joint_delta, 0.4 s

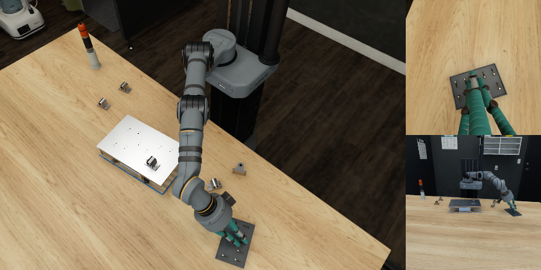R joints -11 -29 75 35 18 73 -136, 555 525 34, -19 56 -81, 69 67 29, 17. Torso joints 660. Base. Camera 863 641 1080, -42 -38 -83, -67 74 0

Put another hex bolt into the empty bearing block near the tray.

R468539521469490523483500 B500500500
